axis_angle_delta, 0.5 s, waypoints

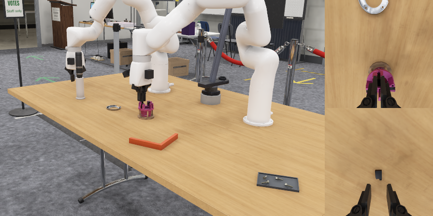R 381 -691 52, 0 0 -100, -54 84 0, 30. L 411 -30 94, 0 1 -100, -99 -15 0, 6. Camera 1348 1200 510, -62 -73 -29, -76 65 2

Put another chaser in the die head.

right position: 0.0 0.0 0.0
left position: 0.1 -0.1 -0.2; gripper: 0.0
